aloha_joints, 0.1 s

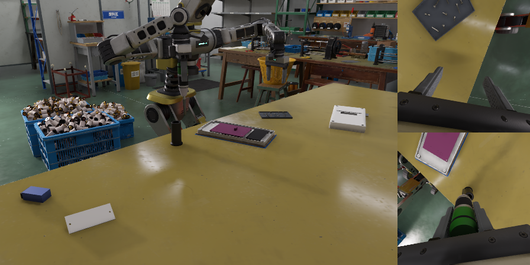R joints 90 96 -62 120 -74 112 -18, 280 -411 258, 2 2 -100, 72 -69 0, 37. L joints 109 51 -108 111 -83 86 -47, 416 230 152, 0 7 -100, -97 25 1, 80. Torso joints 342. Base. Camera 955 -1370 490, -50 79 -36, 85 53 0
[1.898, 0.898, -1.893, 1.933, -1.447, 1.499, -0.827, 0.73, 1.574, 1.674, -1.081, 2.102, -1.292, 1.963, -0.316, 0.34, 0.342, 0.000, 0.000, 0.000]

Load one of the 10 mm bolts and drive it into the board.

[1.846, 0.807, -1.878, 1.882, -1.468, 1.478, -1.055, 0.71, 1.567, 1.589, -1.064, 2.132, -1.266, 1.926, -0.212, 0.25, 0.342, 0.000, 0.000, 0.000]
